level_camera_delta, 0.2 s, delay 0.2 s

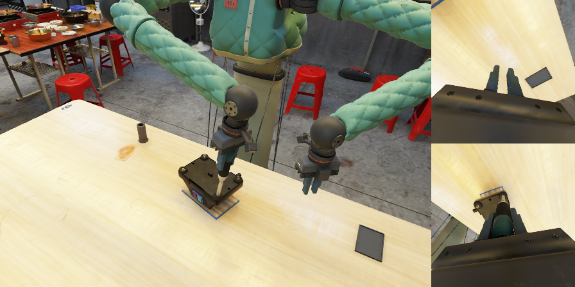R 38 540 625, -14 99 5, -76 -7 -65, 32. L 296 616 597, 0 100 0, 99 0 15, 18. Camera 797, 1 60 80, 100 -2 0

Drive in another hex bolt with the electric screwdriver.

R491500503497500493468 L500500500
